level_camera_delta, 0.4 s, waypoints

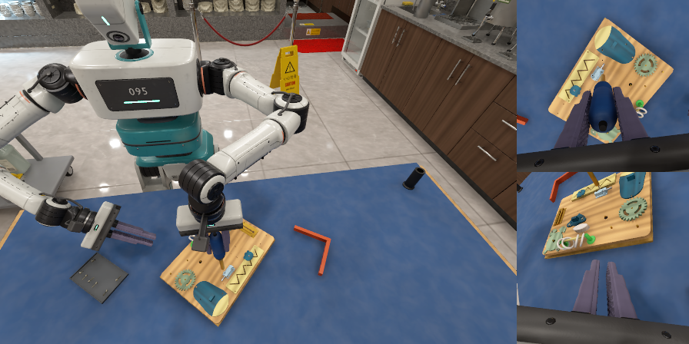R -328 697 343, 80 60 0, -43 58 -69, 12. L -89 563 259, 0 100 0, -99 0 -16, 32. Base. Camera 768, 2 73 68, 100 -2 0

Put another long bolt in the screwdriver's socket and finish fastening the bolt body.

R476506473528531528500 L502507498499500499490 B500500500
